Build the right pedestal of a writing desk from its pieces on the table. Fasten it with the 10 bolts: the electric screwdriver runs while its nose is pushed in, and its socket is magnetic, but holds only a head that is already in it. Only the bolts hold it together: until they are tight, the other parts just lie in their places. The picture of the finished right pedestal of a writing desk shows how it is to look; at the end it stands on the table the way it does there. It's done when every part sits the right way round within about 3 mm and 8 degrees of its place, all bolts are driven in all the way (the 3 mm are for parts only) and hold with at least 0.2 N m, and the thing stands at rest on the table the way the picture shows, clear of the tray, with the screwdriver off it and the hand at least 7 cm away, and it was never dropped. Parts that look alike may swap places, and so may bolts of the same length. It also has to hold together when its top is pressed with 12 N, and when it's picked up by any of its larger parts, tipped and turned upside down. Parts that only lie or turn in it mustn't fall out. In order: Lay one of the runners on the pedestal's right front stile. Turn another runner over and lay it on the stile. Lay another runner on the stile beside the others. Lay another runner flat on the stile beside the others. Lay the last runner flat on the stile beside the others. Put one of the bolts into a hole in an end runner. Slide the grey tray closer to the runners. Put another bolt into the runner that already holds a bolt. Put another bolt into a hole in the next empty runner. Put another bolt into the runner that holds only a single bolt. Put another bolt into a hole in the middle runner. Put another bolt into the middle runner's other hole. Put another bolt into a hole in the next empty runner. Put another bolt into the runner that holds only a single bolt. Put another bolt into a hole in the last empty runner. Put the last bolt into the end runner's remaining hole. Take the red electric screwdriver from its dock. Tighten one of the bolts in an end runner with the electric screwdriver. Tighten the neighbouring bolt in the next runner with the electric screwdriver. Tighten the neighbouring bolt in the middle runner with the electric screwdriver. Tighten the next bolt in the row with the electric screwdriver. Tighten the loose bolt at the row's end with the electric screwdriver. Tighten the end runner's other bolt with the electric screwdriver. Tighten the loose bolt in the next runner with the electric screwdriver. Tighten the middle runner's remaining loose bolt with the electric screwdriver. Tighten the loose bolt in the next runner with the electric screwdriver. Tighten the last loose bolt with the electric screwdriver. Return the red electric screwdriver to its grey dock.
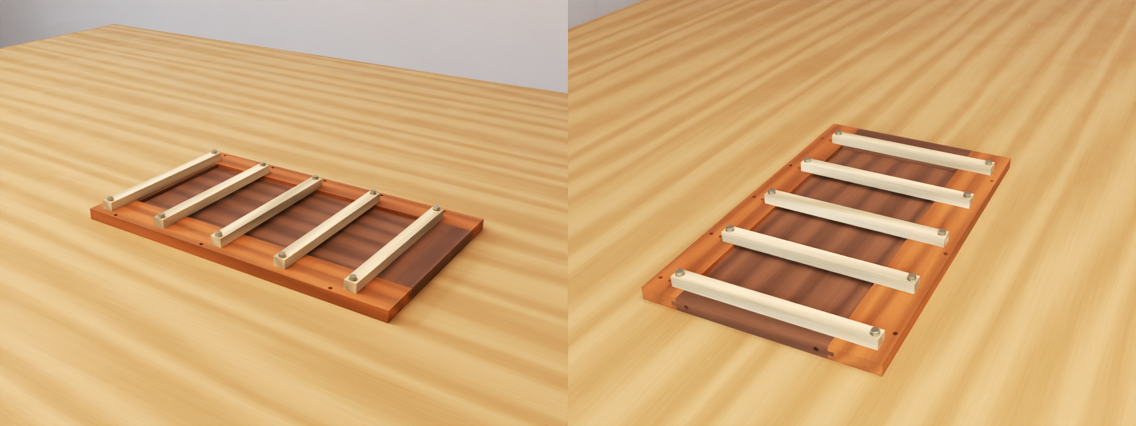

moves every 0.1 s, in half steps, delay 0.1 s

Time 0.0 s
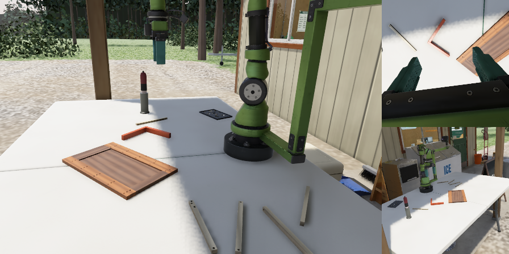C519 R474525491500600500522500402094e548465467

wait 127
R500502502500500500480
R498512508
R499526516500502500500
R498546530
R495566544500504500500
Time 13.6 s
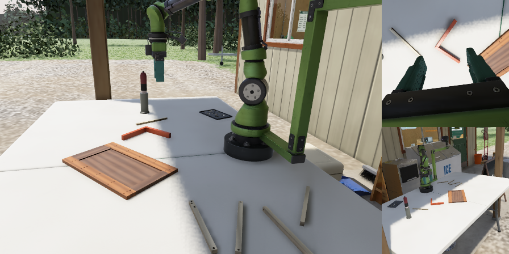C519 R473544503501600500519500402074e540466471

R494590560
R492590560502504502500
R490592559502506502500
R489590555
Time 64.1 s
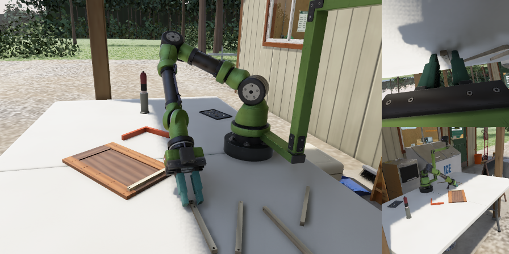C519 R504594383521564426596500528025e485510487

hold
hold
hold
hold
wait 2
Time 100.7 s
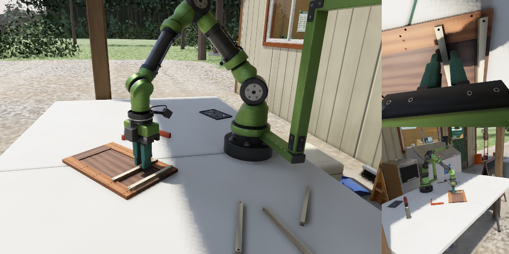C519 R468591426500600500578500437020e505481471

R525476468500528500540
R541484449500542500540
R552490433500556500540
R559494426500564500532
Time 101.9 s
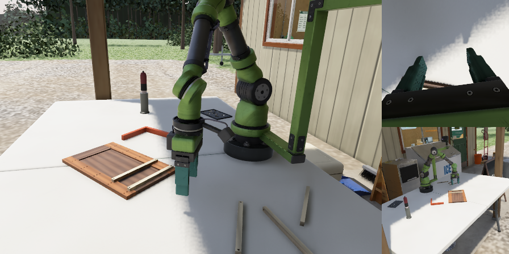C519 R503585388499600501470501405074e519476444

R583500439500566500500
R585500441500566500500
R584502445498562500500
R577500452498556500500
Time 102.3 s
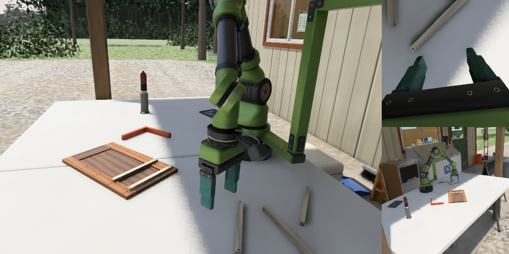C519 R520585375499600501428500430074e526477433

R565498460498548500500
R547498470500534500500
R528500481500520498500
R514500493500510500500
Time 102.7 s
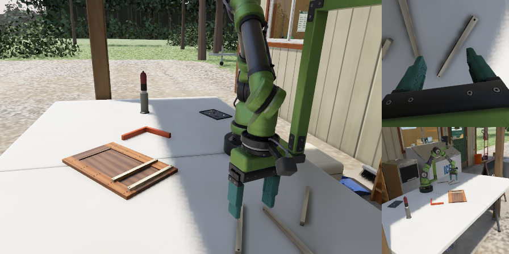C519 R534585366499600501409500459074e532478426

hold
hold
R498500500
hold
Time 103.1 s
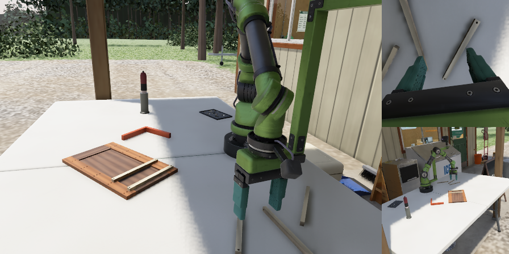C519 R536585365499600501407500463074e533479425

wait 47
R496502497500506500460
R491508496498516500460e489506496
R481516492498534500460
R471524490500556498500
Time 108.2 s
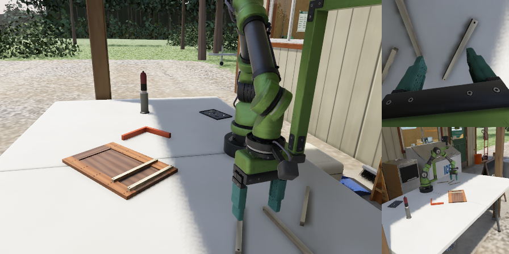C519 R535585364499600500405499468074e532479425

R468528488500564498460e507516475
R470528488500560500473
R477524491500544502500e519510477
R487516495500522502500
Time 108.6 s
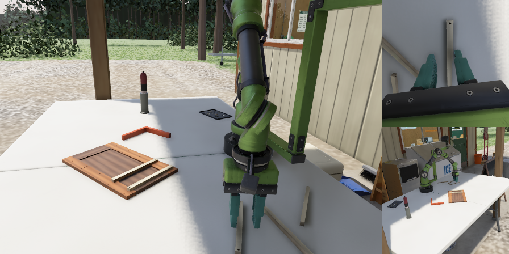C519 R529591362500600501400500510034e532482420

R496506499500508500500e514502493
R498502500
R500500500
hold
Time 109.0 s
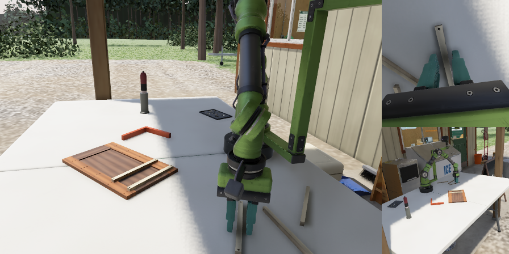C519 R527593361500600501402500521026e535483418

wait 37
R500500500500500500492
hold
R500502500
R500506500
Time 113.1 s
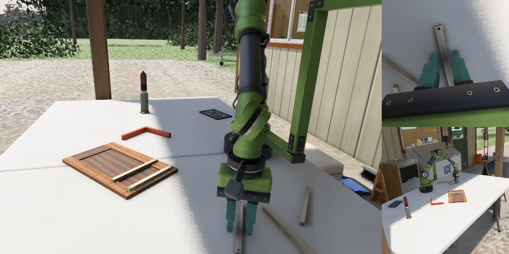C519 R527593362500600501402500520023e535483418

R500508500
R500508500
R500508500
R500510500
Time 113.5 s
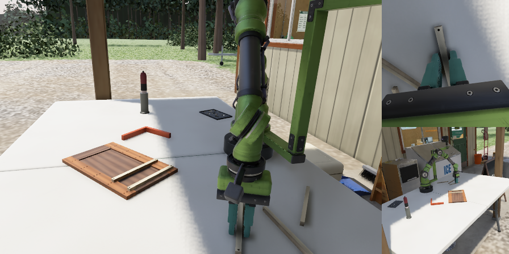C519 R527595362500600501402500520018e535484417

R500510500
R500510500
R500508500
R500500500
hold
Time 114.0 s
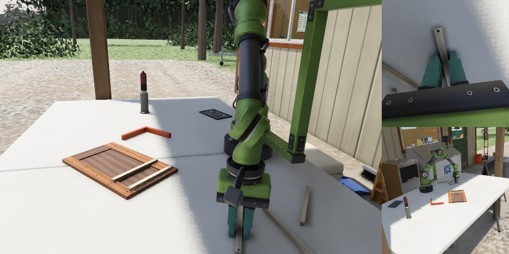C519 R527596362500600501402500521018e535484417

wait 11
R500498500
R500496500500500500482
hold
hold
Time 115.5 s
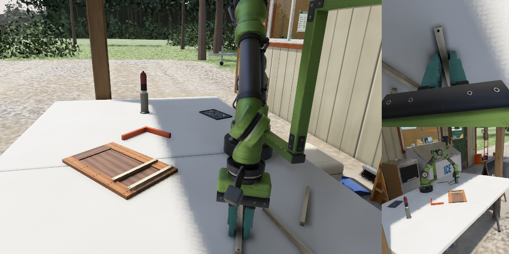C519 R527596362500600501402500520018e535484417

hold
hold
hold
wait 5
Re528498493
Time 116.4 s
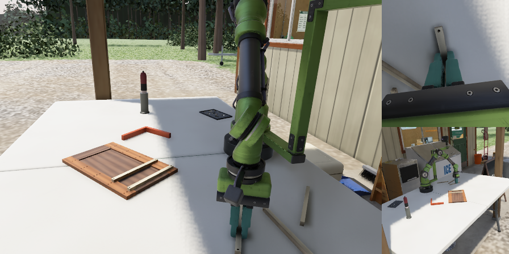C519 R527596362500600501402500521010e535484417

hold
hold
hold
hold
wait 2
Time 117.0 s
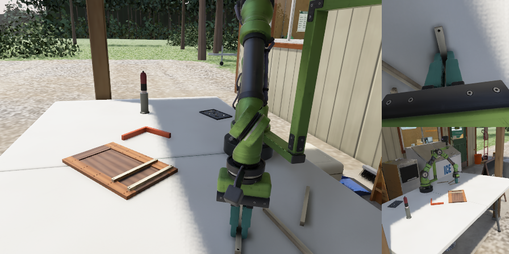C519 R527596362500600501402500520010e538484416

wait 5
R500496500
R500492500
R500484502500498500500e489492514
R495474505500496500500
R481472515500484500500
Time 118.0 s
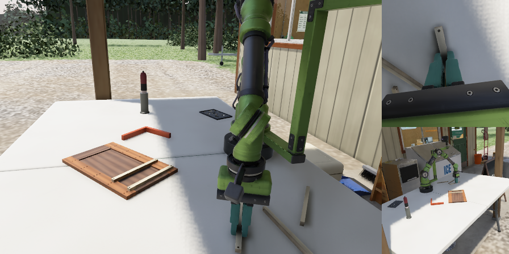C519 R527594362500600500402500520010e537483417

R466476526500468500500
R445484540500450500500
R425492550500436500500
R415496559500428500500
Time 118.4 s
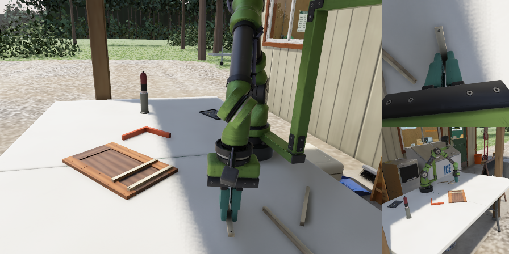C519 R520589367500600500400500498010e534479423

R414498563500426500500
R415500567502424500500
R417502569502422500500
R421504572500420500500
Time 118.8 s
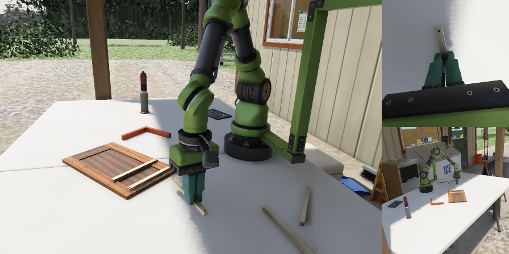C519 R502588380500600500416500446010e524478432

R424502575500418500500
R428502577500418500500
R430500578502418500500
R431500580502418500500
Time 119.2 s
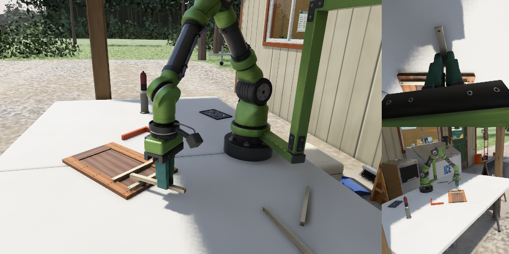C519 R485589396500600500461500408010e516477443

R432502584500418500500
R434500587500418500500
R438498588500420500500
R443498584500422500500e477510563
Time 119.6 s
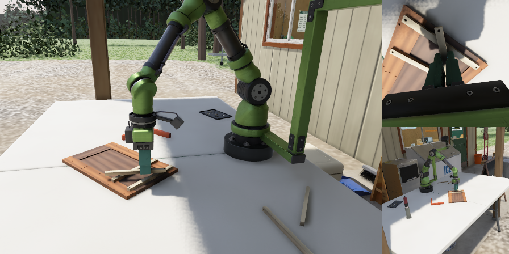C519 R471589414500600500520500402010e510478455

R445500581500424500500
R454506568502434500500
R463512554502450500500
R477512534500468500500
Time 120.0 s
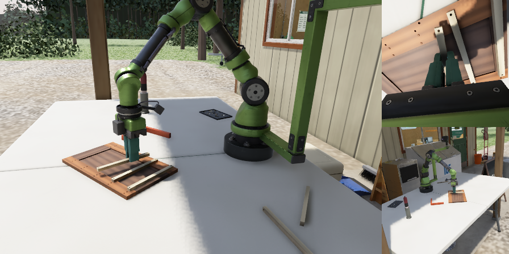C519 R459589431501600500567500426010e505481467

R489510516500486502500
R497508504
R500504500500498500500
R500500500
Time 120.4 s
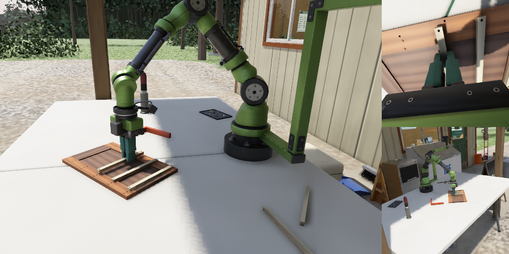C519 R456591436500600501577500437010e503482470

hold
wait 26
R500502500
hold
R498504502
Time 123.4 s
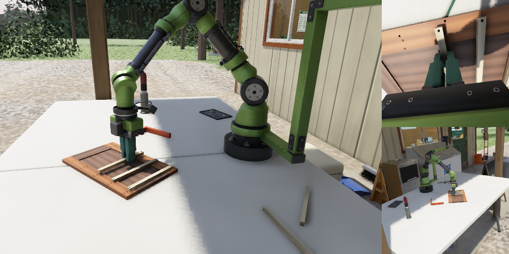C519 R456592436500600500578500437010e503483470

R498504502
R498506502
R500506502
R500508500
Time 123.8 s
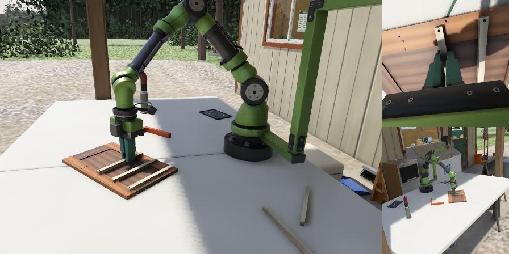C519 R456593436500600500578500437010e503483470

R500510500
R500500500
hold
hold
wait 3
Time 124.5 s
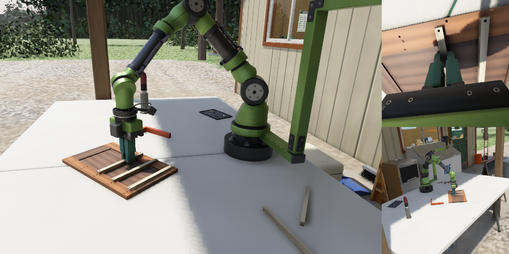C519 R456593436500600500578500437010e502483470

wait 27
R500496500
R500492500
R498488500500510500500
R496484497500522500500
R497486495500538500500
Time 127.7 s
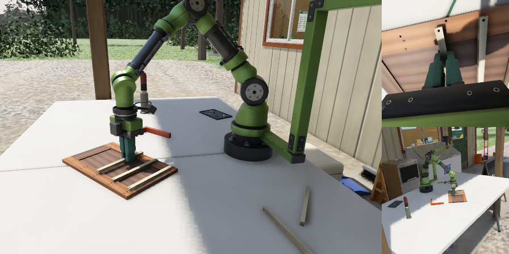C519 R456591436500600500576500435010e503482470

R497488493500554500500
R493492493500566500500
R492496490500574500500
R494500491500580500500
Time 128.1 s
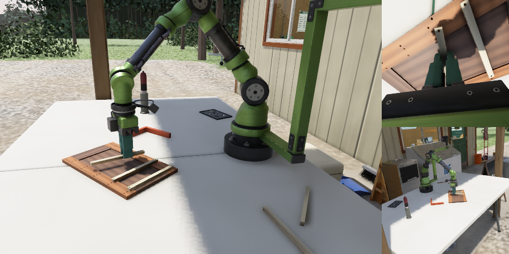C519 R455589435500600500547500412010e505481467

R493500493500580500500
R493500493500580500500
R494500491500580500500
R493500493500580500500
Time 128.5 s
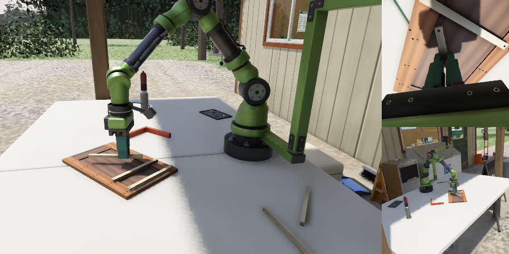C519 R453589433501600500490500401010e505481461

R493498493500580500500e501502486
R493498493500580500500
R493500493500578500500
R494500491500578500500
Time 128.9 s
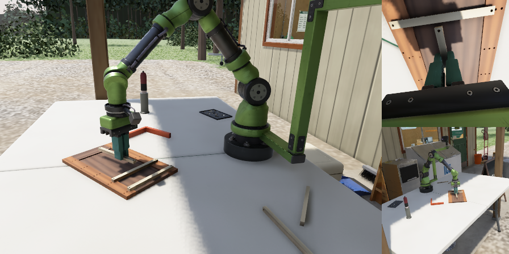C519 R452588431501600500436501423010e505481457

R492500490500580500500
R491500492500580500500
R493500493500580500500
R493500493500580502500
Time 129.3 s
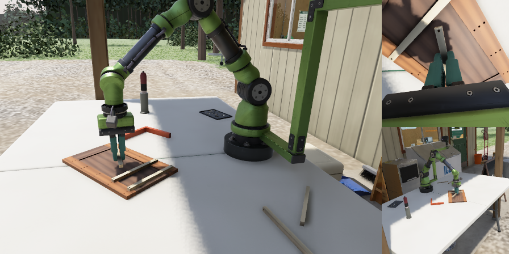C519 R450588429501600500404501472010e506482452

R494500491500580502500
R494500491500578500500
R493502493500574500500
R493508495500560500500
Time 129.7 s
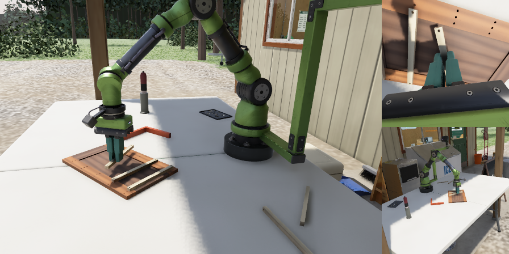C519 R449588427500600500405500531010e506482447

R495512495500544500500
R499512496500526500500e493508495
R500510498500512500500
hold
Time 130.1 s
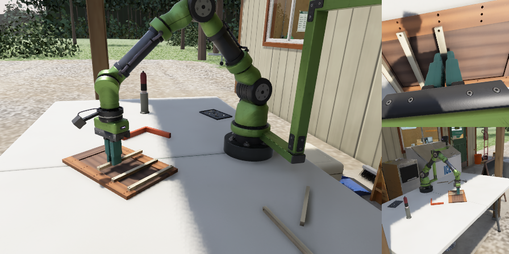C519 R448590426500600500421500561010e506484444

R500502500
R500502500500500500500
hold
R500500500
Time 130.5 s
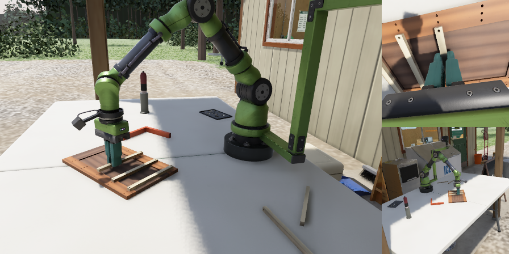C519 R448591426500600500422500563010e505484444

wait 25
R500502500
R500506500
R500508500500500498500
R500508500
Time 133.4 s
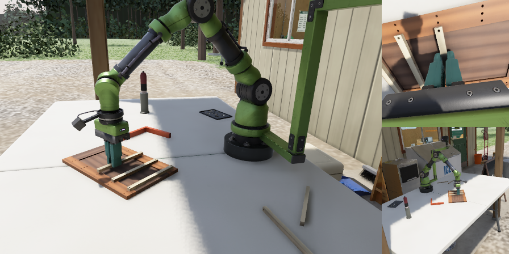C519 R448592426500600500422500563010e505485444

R500508500
R500510500
R500510500
R500500500
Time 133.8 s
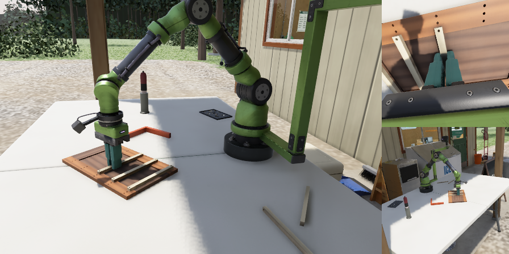C519 R448593426501600500422501563010e504486443

hold
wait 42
R500500500500500500515
R500500500500500500510
hold
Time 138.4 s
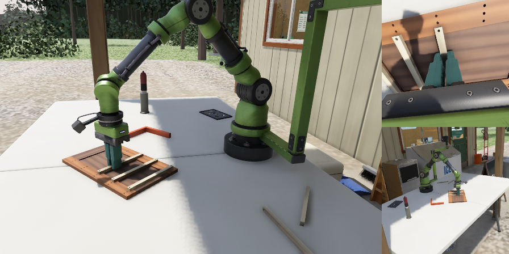C519 R448593426501600500422501563012e504486443

hold
hold
R500498500
R500494500
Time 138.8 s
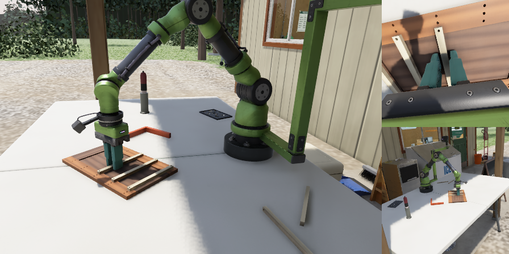C519 R448593426501600500422501563020e504486443

R500486498
R503476496500498500540
R513472488500490500540
R525474478500478500540
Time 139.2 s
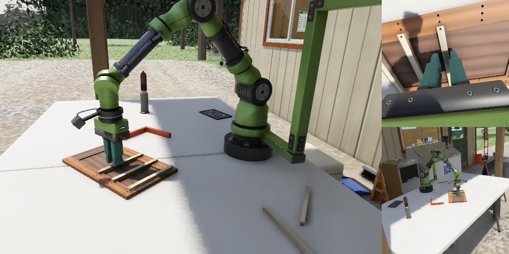C519 R448589426501600500421500562020e506484444

R540478461500460500540
R555486448500446500540
R568494436500436500540
R572498433500430500530
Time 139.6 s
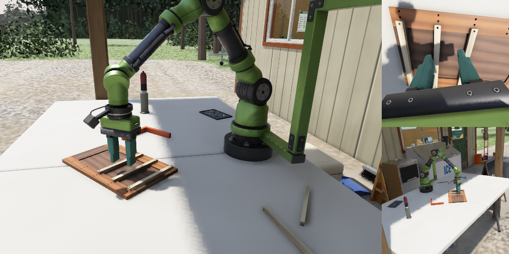C519 R458585417500600500406500533051e512480443

R577498430500428498500
R579498432500426498500
R580498436500426500500
R583500441500424500500
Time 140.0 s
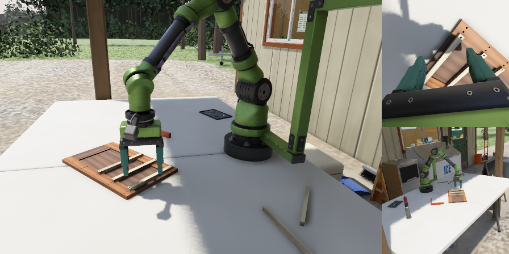C519 R474585402501600501402501479074e518477441

R586502446500424500500
R586500448500422500500
R588500448500422498500
R589500450500422498500
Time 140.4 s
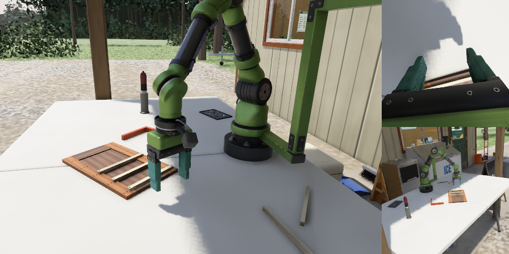C519 R493585390500600501430501429074e523475439

R589500454500422500500e510500490
R588500458500422500500
R585500460500422498500
R585500460500422498500
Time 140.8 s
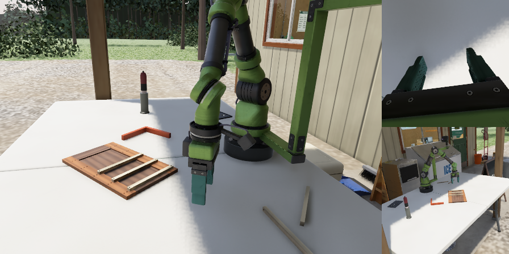C519 R512585381499600501481501402074e526475436

R585500462500422500500
R589500465498422500500
R594500470498422500500
R597500474500422500500
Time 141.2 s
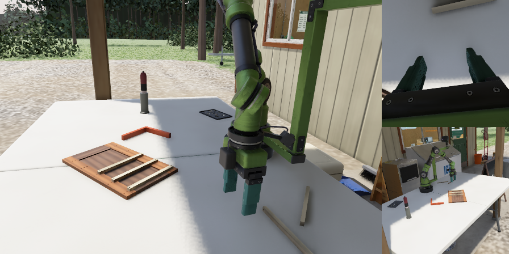C519 R531585373499600500539501408074e529476432

R600500477500422498500
R600500477500422498500
R590500477500428500500
R577498481500436500500
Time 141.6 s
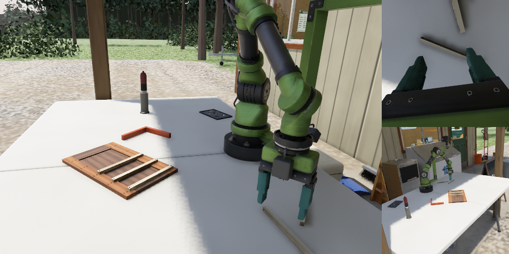C519 R552585368499600500583501445074e532478426

R558498487500452500500
R536500491500468500500
R517500495500484500500
R507500497
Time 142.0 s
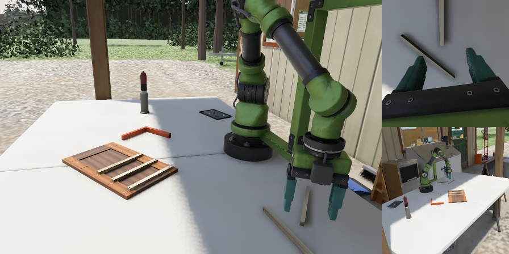C519 R563585365499600500597501474074e535481421

hold
R500500500
hold
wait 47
R500500500500498498500
